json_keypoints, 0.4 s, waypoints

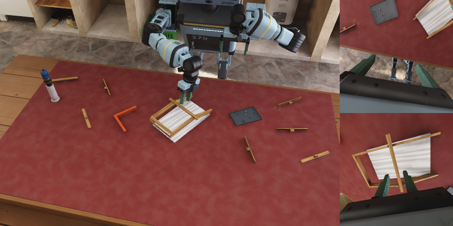R 634 -42 133, 19 -13 -97, -81 54 -23, 36. L 402 159 294, -2 1 -100, -1 -100 -1, 110. Base. Camera 1714 158 1241, -65 -17 -74, -22 98 -3
{"right": {"points": [610.9, -26.5, 250.2, 656.3, -57.0, 139.8, 611.0, -26.7, 126.9]}, "left": {"points": [404.2, 158.1, 413.6, 401.9, 93.7, 293.3, 402.8, 223.7, 293.9]}, "base": [0.0, 0.0, 0.000]}

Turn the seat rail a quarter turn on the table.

{"right": {"points": [619.6, -36.1, 191.1, 665.0, -66.6, 80.7, 619.7, -36.3, 67.8]}}
